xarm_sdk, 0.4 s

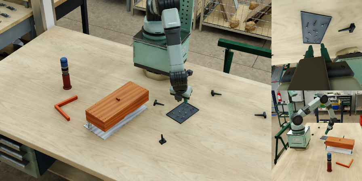R 283 255 85, -46 -3 -89, 7 -100 0, 28. Camera 1664 733 1239, -70 -38 -61, -47 88 0
arm.set_servo_cartesian([282.9, 255.4, 84.6, -179.7, 27.3, 3.9])
arm.set_gripper_position(251)

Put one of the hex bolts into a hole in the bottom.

arm.set_servo_cartesian([286.1, 249.3, 78.4, -180.3, 32.3, 20.8])
